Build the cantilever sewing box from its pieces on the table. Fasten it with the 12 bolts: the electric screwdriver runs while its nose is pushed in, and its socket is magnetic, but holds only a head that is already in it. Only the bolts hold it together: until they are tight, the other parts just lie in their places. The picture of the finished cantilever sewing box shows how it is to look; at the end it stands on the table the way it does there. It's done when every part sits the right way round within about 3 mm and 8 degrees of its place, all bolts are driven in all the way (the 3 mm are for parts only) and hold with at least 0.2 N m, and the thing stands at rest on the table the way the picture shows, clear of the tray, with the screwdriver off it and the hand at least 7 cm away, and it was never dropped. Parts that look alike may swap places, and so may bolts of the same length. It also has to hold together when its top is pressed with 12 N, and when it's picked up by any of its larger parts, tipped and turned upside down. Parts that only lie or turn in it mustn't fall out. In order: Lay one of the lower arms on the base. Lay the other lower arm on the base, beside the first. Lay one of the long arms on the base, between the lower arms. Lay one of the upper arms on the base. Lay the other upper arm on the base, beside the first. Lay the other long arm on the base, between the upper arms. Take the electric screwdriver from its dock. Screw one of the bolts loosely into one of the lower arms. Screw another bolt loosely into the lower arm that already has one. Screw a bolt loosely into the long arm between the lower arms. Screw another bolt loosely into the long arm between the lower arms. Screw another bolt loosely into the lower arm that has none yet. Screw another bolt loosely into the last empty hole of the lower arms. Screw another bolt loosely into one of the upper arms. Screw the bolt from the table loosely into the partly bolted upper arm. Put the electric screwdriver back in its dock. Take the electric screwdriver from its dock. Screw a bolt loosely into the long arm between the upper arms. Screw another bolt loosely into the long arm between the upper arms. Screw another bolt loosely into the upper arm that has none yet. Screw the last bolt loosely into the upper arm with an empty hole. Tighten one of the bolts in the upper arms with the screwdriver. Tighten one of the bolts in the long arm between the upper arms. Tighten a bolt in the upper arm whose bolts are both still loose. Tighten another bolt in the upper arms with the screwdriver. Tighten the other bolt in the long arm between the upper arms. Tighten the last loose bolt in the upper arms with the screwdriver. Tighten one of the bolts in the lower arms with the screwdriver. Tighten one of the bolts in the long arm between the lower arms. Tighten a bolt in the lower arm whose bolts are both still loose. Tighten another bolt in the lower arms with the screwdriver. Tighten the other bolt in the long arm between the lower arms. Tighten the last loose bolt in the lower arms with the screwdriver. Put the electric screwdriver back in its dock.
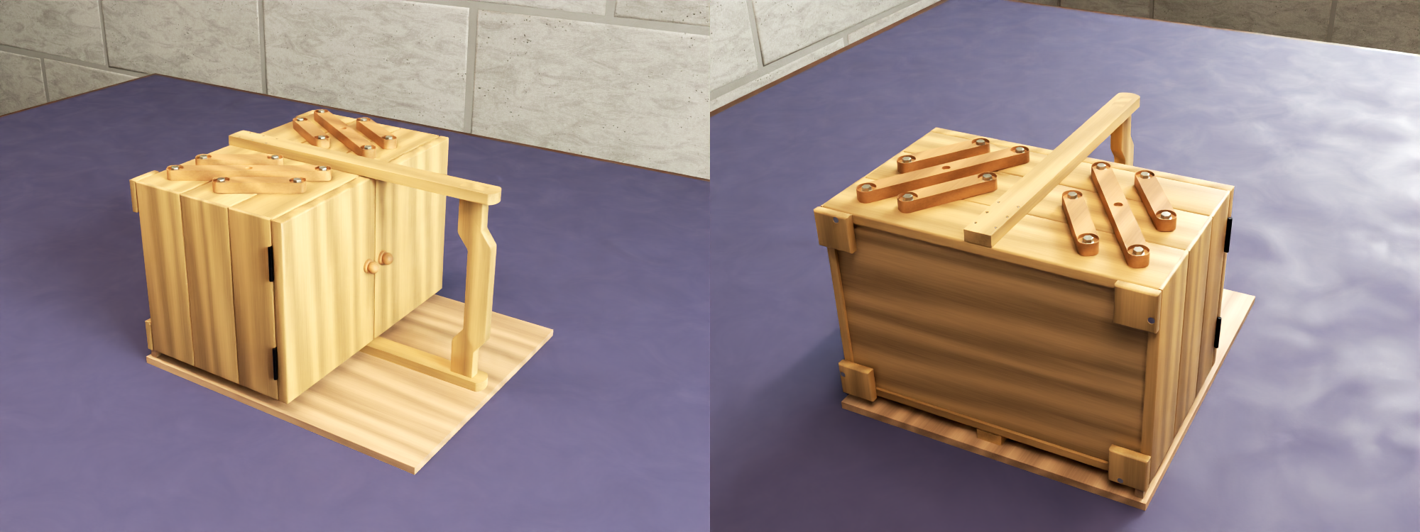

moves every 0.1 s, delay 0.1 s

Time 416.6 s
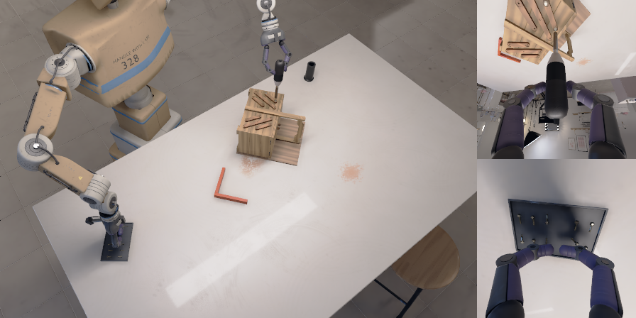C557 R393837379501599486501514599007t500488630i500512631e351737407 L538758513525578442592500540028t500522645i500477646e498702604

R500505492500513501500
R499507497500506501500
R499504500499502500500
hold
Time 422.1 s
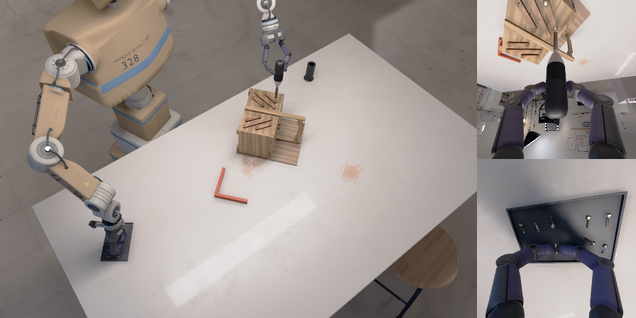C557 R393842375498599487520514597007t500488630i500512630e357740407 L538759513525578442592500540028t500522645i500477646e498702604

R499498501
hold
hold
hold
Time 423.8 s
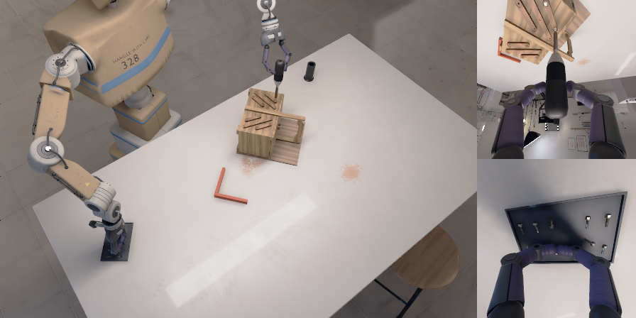C557 R393842375498599487520514597000t500493630i500507630e357741407 L538759513525578442592500540028t500522645i500477646e498702604

R498495501503500499500t500504498
R496496502508500498500t500504498i500494497
R495498502510500498500i500493496
R496499502511500498500t500505497i500492495
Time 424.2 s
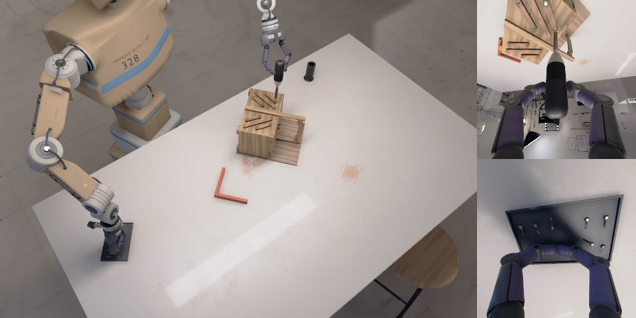C557 R392842375499600492520508598000t500493630i500506630e356740407 L538759513525578442592500540028t500522645i500477646e498702604

R497500502509500499500i500491495
R498501502t500506496i500490494
R499502502501500500500
R499504502
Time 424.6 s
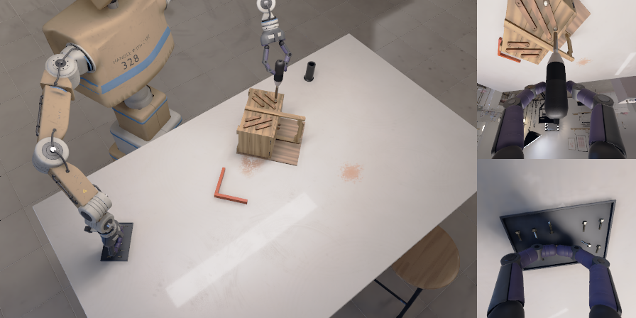C557 R391843375501600504520496598000t500494630i500506630e360742407 L538758513525578442592500540028t500522645i500477646e498702604

R499504502t500503498i500495497
Rt500501500i500500501
Rt500498501i500502501
R499503502t500497501i500503501
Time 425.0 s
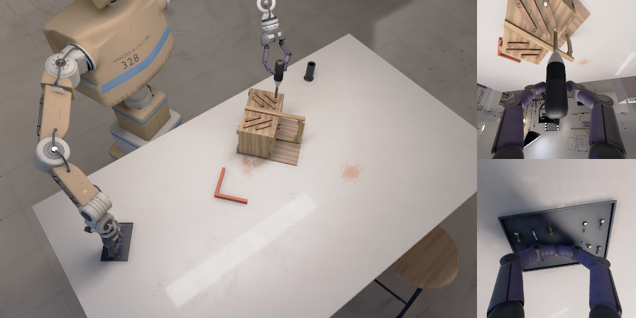C557 R391843376501600505520495598000t500493629i500507629e360742408 L538759513525578442592500540028t500522645i500477646e498702604

hold
hold
Rt500500501i500498500
Rt500502500i500495498
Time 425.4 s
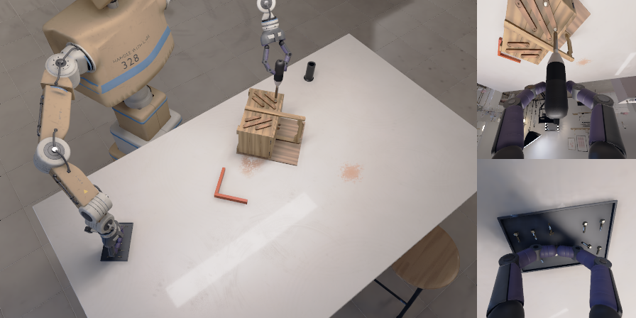C557 R391843376501600504520495598000t500493628i500508629e360742408 L538759513525578442592500540028t500522645i500477646e498702604

Rt500504499i500492497
hold
hold
hold
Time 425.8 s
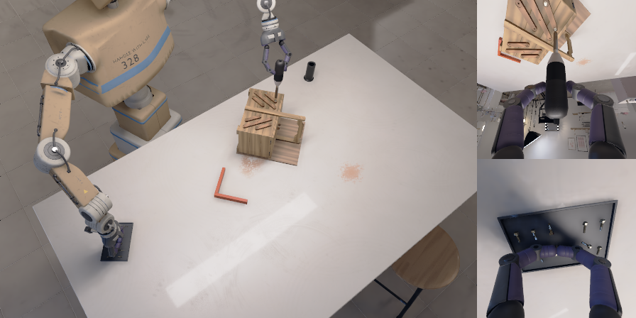C557 R391843376501600504520495598000t500493628i500507629e360742408 L538759513525578442592500540028t500522645i500477646e498702604

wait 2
R499499502
R499494502
R499489502i500493496
R499486501t500505498i500492496
R498488502t500505497
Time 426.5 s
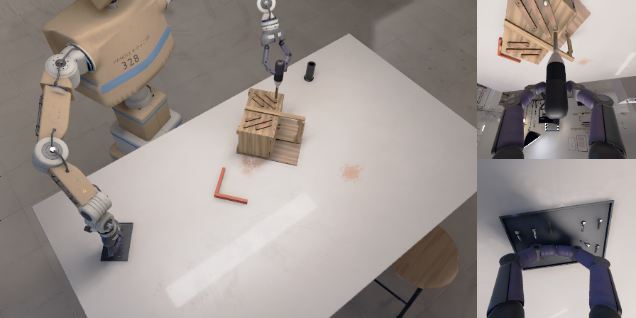C557 R391841376501600505520495598000t500493629i500506629e359741407 L538759513525578442592500540028t500522645i500477646e498702604

hold
Ri500492495
hold
hold
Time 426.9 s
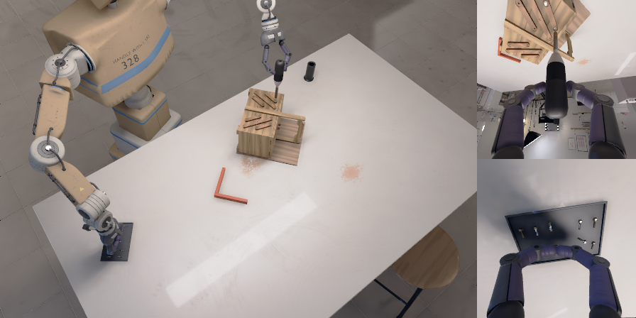C557 R391839376501600505520495598000t500493629i500506630e358740407 L538758513525578442592500540028t500522645i500477646e498702604

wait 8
R500497501
R500492501 L499495502
R500486503500499499500 L498492501
R504479510501499496500 L494489501
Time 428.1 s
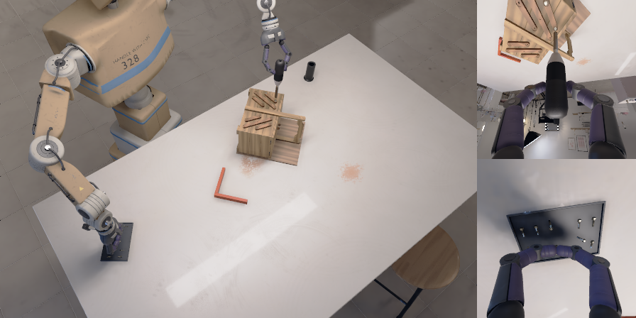C557 R391837376501600505519495598000t500493629i500506630e358739407 L538758513525578442592500540028t500522645i500477646e498702604

R510475520503498492500 L489487500
R517477530505497487500 L483487497
R522483538506496484500 L477487494
R524485542506495483500 L472487493
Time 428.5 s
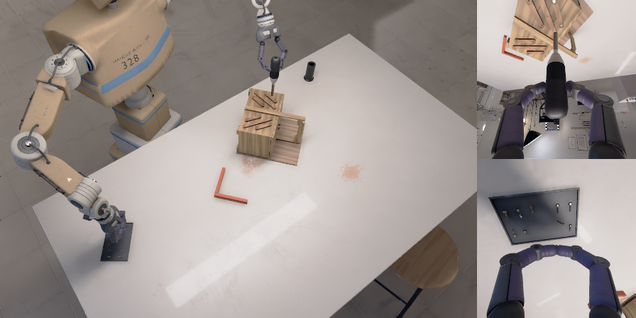C557 R398828385515598509515489598000t500493629i500506630e348735407 L532753511525578442592500540028t500522645i500477646e497699604

R523485543506495482500 L471486492500501500500
R524484544506495481500 L470485492
R525483544506495480500 L469486492
R524483543506496481500 L470487493
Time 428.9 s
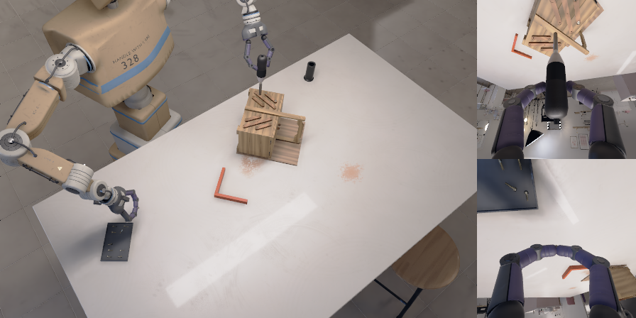C557 R411821406542588519501478598000t500493629i500506630e334734410 L518747507525578442592500539028t500522645i500477646e494694601

R523483543506496481500 L470488493
R523484543505496480500 L469488492
R523485542504496480500 L468489491e492487488
R524486542504497480500 L468491491500501501500
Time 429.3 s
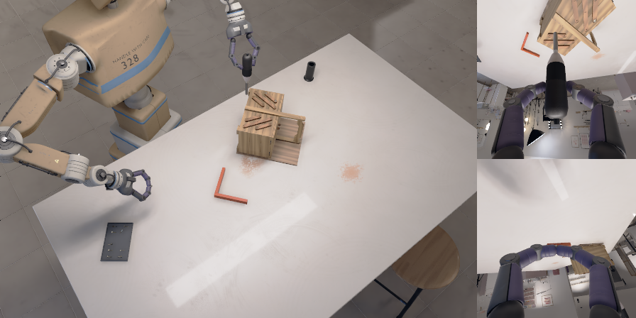C557 R421815422561575527490474596000t500493629i500506630e330734412 L506743504525578442592500539028t500522645i500477646e492691598

R525486543504497480500 L468492491
R524486543503497480500e511511497 L469494492
R523486542503498480500i500493496 L468496493
R524485543503499480500 L468497493500501500500
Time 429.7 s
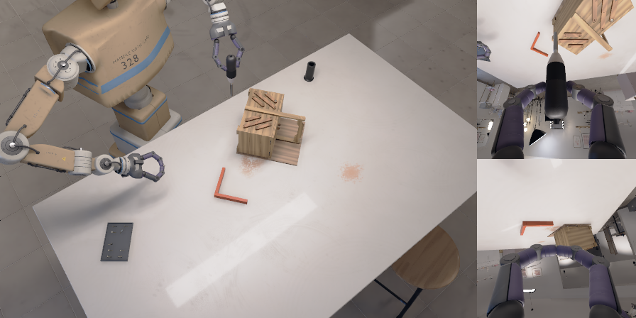C557 R433809440578553533478474594000t500493629i500506630e331737411 L492741499524578442592500539028t500522645i500477646e489685593

R524485543503499480500 L469498491
R526485543502499479500 L467499491
R526485543502499480500 L467500491
R526486544502500480500e535540510 L468500492e486490481
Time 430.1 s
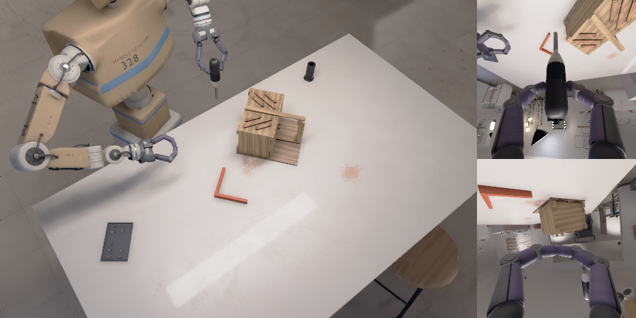C557 R446801461590524537468479592000t500493629i500506630e344753411 L476741494524578442592500538028t500522645i500477646e483681582

R526487544502501480500 L469499493
R526486545502501480500 L472502494500501500500
R525486542501501481500 L479505495
R523488540501502482500 L487509498
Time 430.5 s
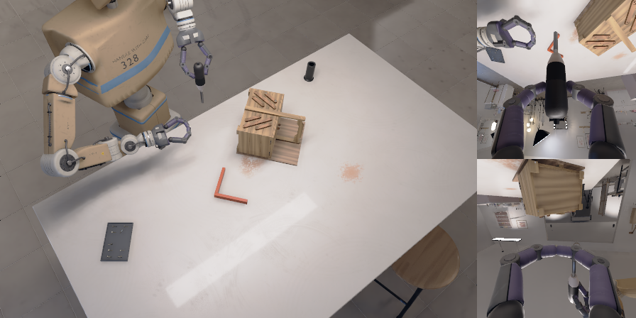C557 R456795477593499537464486592000t500493629i500506630e356766417 L465742491524578442593500538028t500522645i500477646e478678576

R520491535501502485500 L494511500
R514493525501501490500e521521522 L498508501
R508494516501501494500 L499505502
R502496508
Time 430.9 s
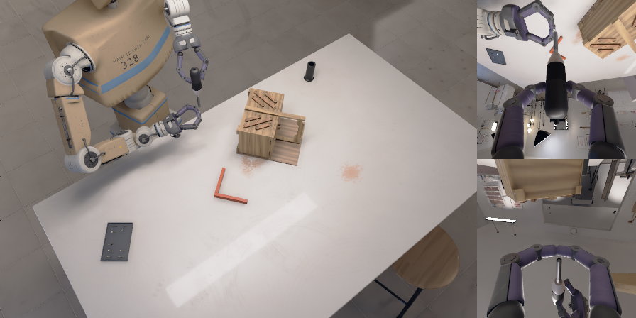C557 R465791489592480535463492593000t500493629i500506630e368781430 L463747490524578442593500538028t500522645i500477646e477679572

hold
hold
hold
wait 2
R500499501500500499500
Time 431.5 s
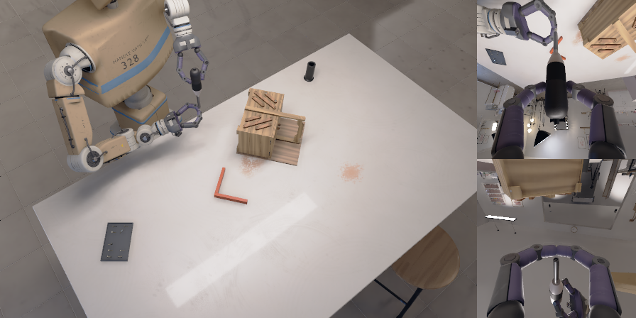C557 R465791490592480534464492593000t500493629i500506630e368781430 L463747490524578442593500538028t500522645i500477646e477680572

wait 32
Rt500505496
hold
hold
hold
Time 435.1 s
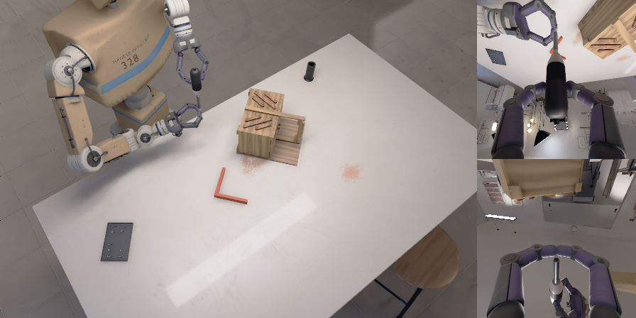C557 R465791490592479534464492593000t500493629i500506630e368782431 L463747490524578442593500538028t500522645i500477646e477680572

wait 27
L499498502500505500500
L500499502500512500500
L502499502500515500500
L503499502499516500500
